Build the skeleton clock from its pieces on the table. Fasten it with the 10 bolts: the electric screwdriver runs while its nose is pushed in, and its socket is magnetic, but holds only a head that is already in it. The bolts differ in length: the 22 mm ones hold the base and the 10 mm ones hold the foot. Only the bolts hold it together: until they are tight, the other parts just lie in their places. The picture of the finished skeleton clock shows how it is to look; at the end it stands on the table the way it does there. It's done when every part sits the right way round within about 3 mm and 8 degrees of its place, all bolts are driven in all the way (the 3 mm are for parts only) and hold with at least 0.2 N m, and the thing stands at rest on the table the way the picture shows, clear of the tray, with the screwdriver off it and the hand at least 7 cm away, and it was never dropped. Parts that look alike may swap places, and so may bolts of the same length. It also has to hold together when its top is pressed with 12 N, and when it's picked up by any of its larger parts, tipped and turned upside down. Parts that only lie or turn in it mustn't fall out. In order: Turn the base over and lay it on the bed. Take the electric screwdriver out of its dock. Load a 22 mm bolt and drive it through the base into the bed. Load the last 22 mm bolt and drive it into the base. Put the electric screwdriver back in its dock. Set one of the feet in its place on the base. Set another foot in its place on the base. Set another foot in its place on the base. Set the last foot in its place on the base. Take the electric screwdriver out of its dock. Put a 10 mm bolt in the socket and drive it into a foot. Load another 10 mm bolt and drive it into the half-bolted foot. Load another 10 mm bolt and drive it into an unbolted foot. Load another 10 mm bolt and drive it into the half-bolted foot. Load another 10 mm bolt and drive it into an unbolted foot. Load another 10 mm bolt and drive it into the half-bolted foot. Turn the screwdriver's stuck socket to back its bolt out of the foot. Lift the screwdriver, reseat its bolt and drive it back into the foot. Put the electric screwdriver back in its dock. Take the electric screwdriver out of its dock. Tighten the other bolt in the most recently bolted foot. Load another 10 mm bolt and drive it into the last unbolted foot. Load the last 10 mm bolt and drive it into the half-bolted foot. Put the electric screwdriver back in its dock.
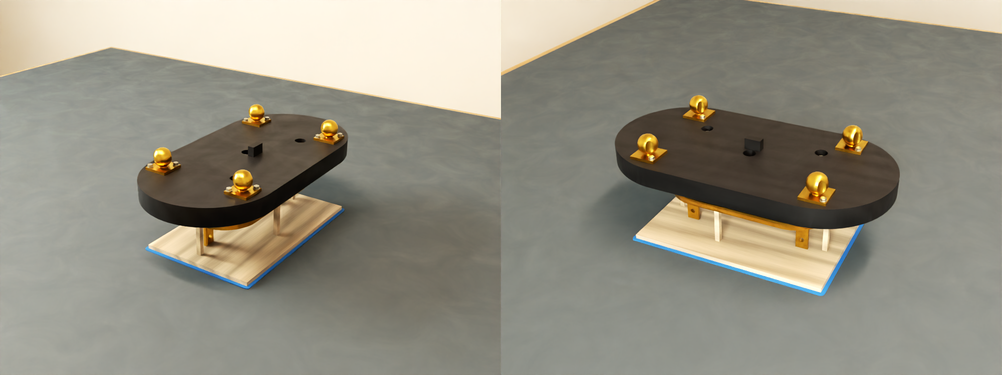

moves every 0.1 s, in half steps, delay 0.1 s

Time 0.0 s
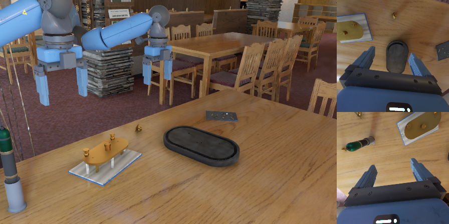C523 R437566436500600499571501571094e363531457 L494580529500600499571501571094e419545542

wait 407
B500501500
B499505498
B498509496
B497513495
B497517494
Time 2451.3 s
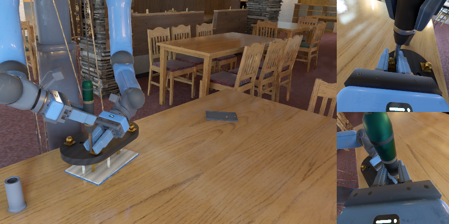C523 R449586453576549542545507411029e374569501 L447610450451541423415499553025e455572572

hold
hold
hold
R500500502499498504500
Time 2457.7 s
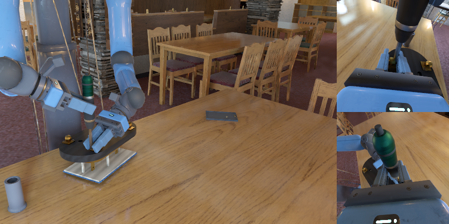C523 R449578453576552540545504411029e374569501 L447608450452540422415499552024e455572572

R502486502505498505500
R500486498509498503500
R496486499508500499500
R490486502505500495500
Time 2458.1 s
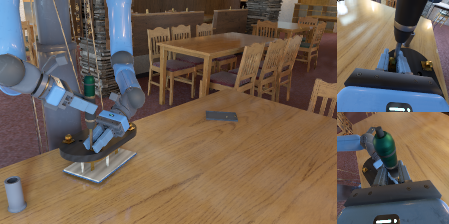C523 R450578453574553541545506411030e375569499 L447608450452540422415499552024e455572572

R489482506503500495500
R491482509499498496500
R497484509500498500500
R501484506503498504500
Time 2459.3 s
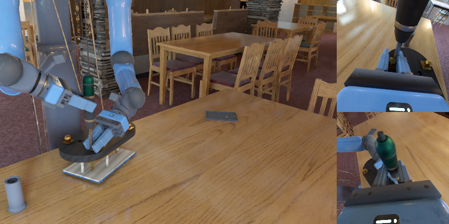C523 R449576453575552541545505411029e375569499 L447608450451540422415499553024e455572572

hold
hold
hold
hold
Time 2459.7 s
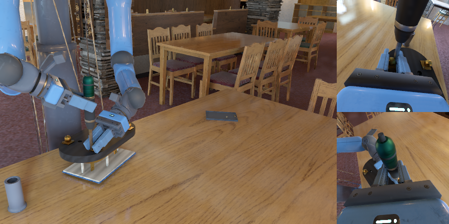C523 R450576453575552541545505411029e375569499 L447609450451540422415499553024e455572572

hold
hold
hold
hold
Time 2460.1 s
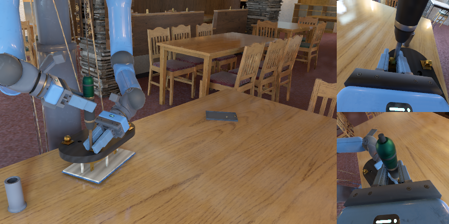C523 R450576453575552541545506411030e375569499 L446609450451540422415499553024e455572571

hold
hold
hold
hold
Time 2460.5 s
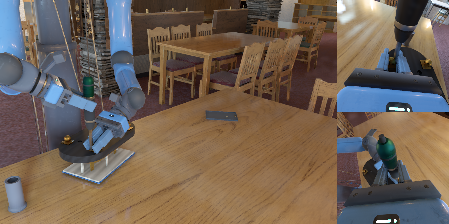C523 R450576453575552541545505411029e375569499 L447609450451540422415499553024e455572572

hold
hold
hold
hold
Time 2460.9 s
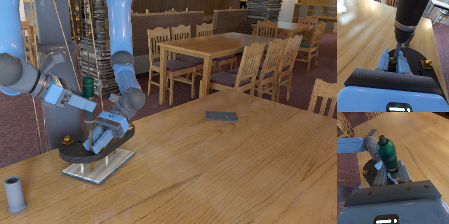C523 R450576453575551541545505411030e375569499 L446609450451540422415499553024e455572571

hold
hold
hold
hold
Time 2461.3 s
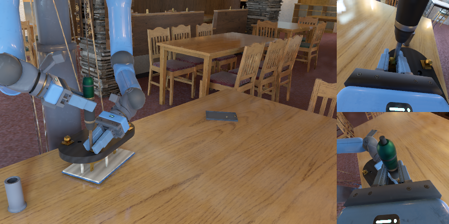C523 R450576452576551541544505411029e375569499 L447609450452540422415499553024e455572571

hold
hold
hold
hold
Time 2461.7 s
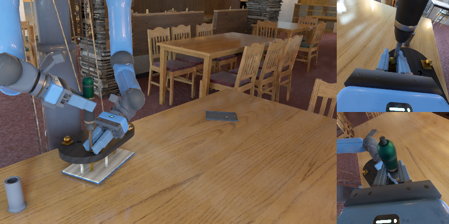C523 R450576453575551541545505411030e375569499 L446610450452540422415499552024e455572572

hold
hold
hold
hold
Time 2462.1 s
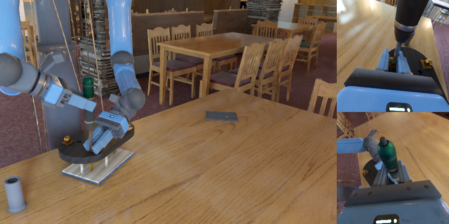C523 R450575452575551541545506411030e375569499 L446610450451541423415499553023e455572571

hold
hold
hold
hold
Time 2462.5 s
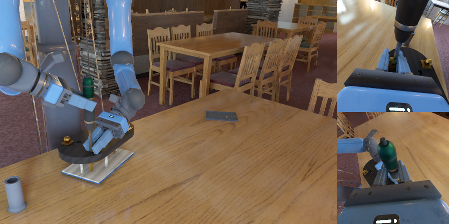C523 R450575453575551541545505411030e375569499 L446610450451540423415499553024e455572571

hold
hold
hold
hold
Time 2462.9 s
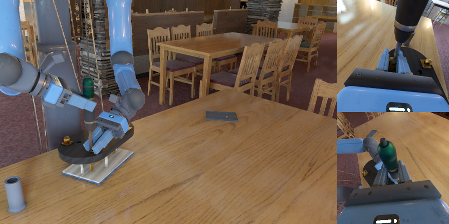C523 R450575453576551541545505411029e375569499 L446610450452541422415499552024e455572572

hold
hold
hold
hold
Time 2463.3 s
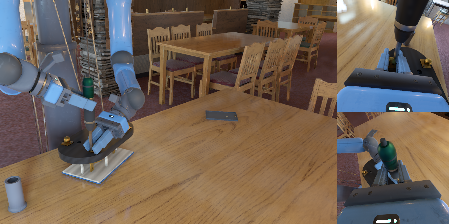C523 R450575452576551541545505411029e375569499 L446610450451541423415499553024e455572572

hold
hold
hold
hold
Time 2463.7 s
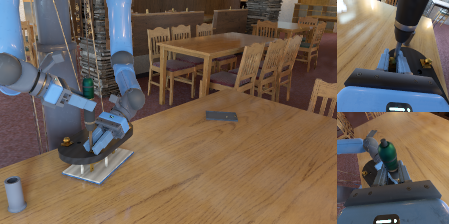C523 R450575452576551541545505411029e375569499 L446610450451541423415499553024e455572572

hold
hold
hold
hold
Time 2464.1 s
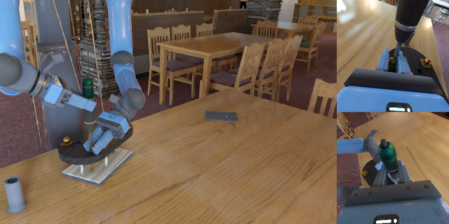C523 R450575452576551541545506411029e375569499 L446610450451541423415498553024e455572572

hold
hold
hold
hold
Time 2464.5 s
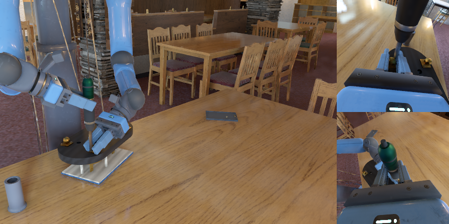C523 R449575453576551541545505411029e375569499 L446610450451541423415499553024e455572572

hold
hold
hold
hold
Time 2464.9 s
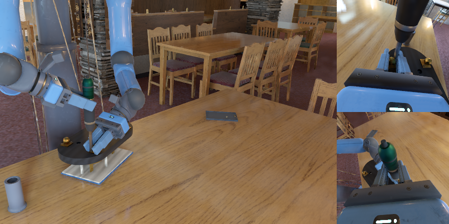C523 R450575452576551541545506411029e375569499 L446610450451541423415499553024e455572572

hold
hold
hold
hold
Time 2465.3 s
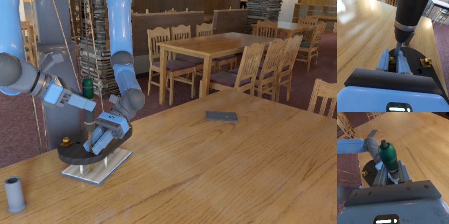C523 R449575452576551541545505411030e375569499 L446610450452541422415499552024e455572572

hold
hold
hold
hold
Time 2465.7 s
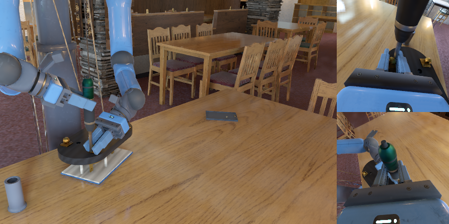C523 R449575452575551542545506411030e375569499 L446610450451541423415498553023e455572572

hold
hold
hold
hold
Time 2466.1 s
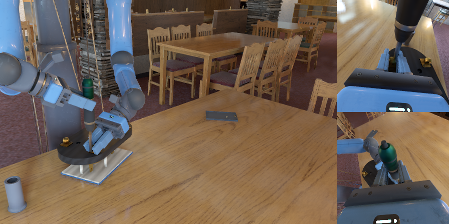C523 R449575452576551541545506411030e375569499 L446610450451541423415498553024e455572572

hold
hold
hold
hold
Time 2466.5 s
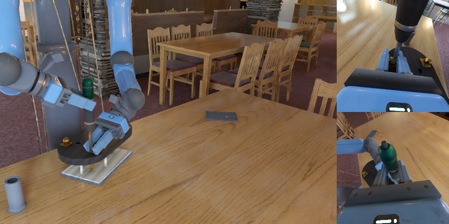C523 R449575452576551541545505411030e375569499 L447610450452541422415499552023e455572572

R497500507
hold
R497500507
hold
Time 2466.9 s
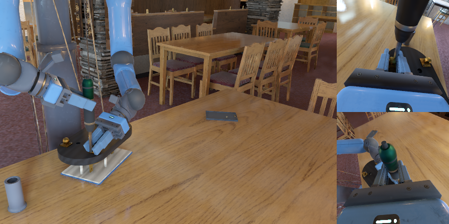C523 R449575452576551541545506411030e375569499 L446610450451541423415498553023e455572571

hold
hold
hold
hold
